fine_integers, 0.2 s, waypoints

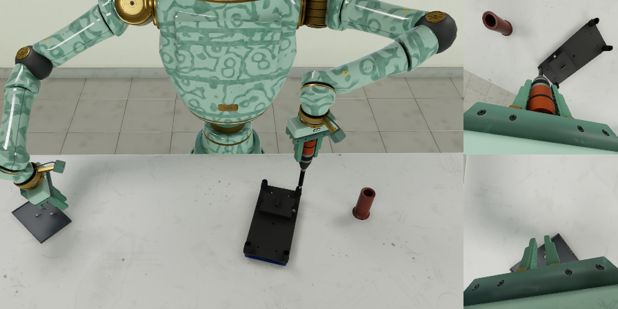R 412 -457 804, -14 31 -94, 92 39 -1, 16. L 380 198 956, 0 0 -100, 33 -94 0, 37. Base. Camera 1160 -12 1772, -69 2 -72, 1 100 1
41200,-45713,80396,-15673,-23626,-2701,1599,38030,19764,95648,-30941,-5316,5,3687,0,0,0

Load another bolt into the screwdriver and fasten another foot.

41714,-47326,79347,-15656,-23652,-2680,1299,37777,19761,94507,-30967,-5296,30,0,1,3,0
